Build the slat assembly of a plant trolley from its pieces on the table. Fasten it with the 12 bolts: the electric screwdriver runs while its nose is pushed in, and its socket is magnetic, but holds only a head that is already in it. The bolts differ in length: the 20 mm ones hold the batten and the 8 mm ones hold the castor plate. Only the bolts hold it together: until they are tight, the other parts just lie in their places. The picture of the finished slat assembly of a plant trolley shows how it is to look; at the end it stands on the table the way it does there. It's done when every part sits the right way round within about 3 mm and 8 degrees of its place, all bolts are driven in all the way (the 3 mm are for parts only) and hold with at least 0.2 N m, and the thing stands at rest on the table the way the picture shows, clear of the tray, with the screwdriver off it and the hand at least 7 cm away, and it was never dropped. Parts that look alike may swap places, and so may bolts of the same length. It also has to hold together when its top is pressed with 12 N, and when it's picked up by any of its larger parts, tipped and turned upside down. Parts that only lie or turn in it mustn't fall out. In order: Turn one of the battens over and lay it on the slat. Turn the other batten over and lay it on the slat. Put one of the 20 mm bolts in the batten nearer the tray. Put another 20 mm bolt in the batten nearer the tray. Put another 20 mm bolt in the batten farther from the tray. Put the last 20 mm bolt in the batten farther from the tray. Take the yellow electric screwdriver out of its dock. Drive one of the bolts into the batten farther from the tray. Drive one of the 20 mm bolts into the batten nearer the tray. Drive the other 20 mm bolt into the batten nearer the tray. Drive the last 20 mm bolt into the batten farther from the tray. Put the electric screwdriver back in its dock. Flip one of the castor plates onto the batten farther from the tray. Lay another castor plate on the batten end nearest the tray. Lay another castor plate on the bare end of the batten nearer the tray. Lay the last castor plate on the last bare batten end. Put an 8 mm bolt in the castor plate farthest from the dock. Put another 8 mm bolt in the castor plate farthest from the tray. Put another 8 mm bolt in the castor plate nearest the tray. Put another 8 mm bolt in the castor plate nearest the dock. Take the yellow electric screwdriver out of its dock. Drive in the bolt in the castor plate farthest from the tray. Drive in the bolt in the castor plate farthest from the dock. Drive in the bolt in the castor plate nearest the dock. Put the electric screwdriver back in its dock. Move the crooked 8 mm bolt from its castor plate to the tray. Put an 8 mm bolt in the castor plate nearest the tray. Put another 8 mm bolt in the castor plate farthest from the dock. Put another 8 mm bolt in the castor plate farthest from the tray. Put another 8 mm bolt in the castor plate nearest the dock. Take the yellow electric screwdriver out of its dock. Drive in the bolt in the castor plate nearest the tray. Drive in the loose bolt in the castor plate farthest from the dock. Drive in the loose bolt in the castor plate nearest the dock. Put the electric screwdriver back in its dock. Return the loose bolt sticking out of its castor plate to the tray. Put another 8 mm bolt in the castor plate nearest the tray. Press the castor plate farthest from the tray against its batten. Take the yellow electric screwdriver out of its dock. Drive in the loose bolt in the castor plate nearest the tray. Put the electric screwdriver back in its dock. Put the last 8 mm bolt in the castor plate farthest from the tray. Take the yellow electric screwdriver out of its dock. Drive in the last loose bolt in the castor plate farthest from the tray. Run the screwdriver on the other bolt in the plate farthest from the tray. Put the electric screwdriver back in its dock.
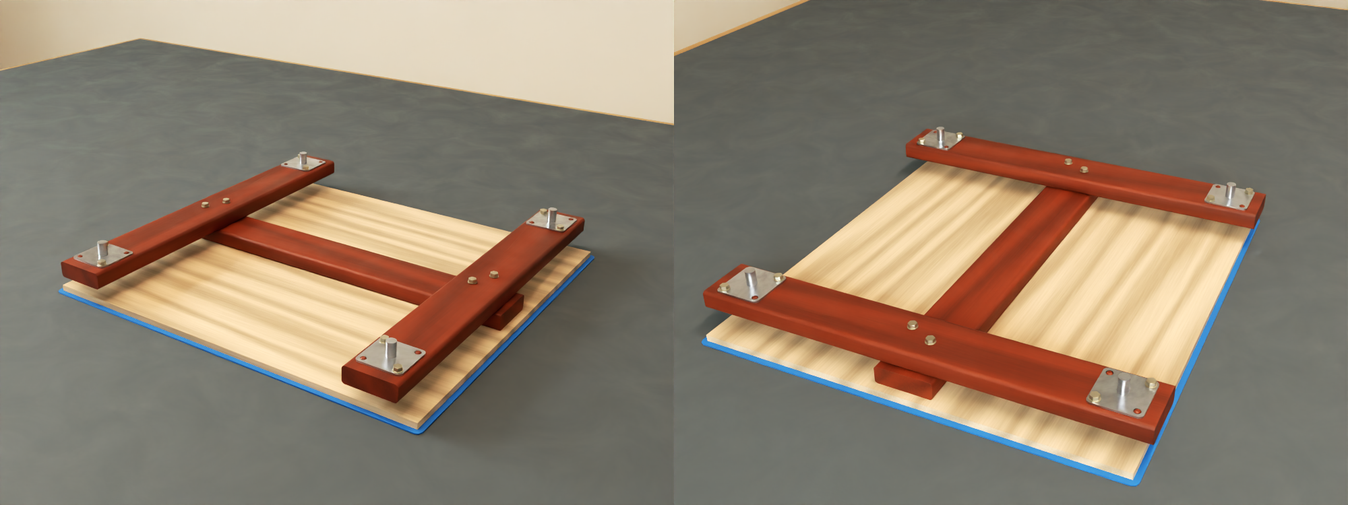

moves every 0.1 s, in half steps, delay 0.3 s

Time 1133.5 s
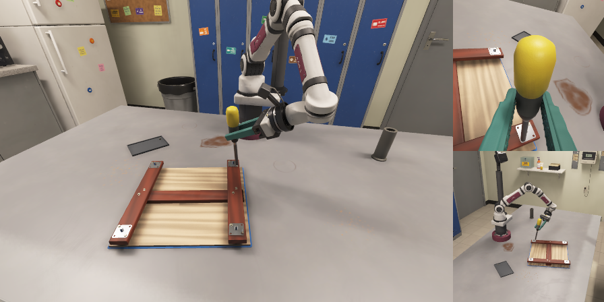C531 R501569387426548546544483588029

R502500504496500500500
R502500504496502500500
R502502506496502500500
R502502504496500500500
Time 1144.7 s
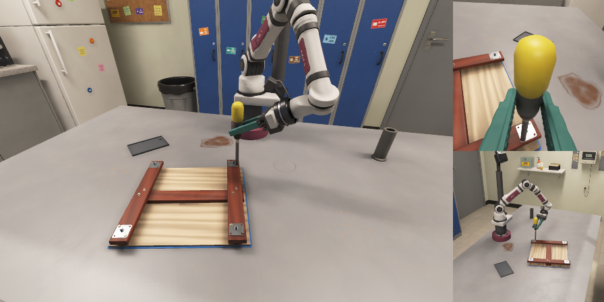C531 R503569392422549539545500589029

hold
hold
hold
hold
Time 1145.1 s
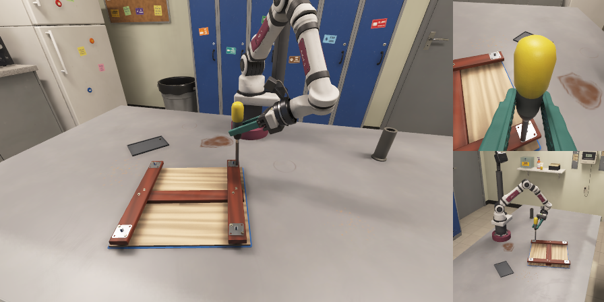C531 R503569392422549539545500589029

hold
hold
hold
hold
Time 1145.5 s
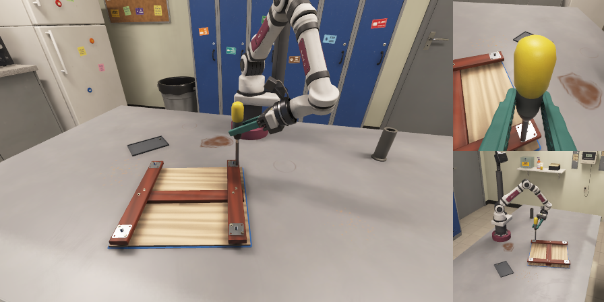C531 R503569392422549539545500589029

hold
hold
hold
hold
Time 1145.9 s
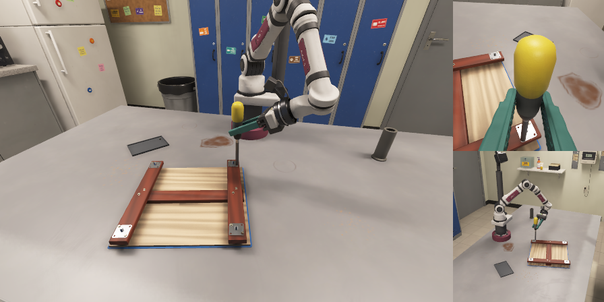C531 R503569392422549539545500589029

hold
hold
hold
hold
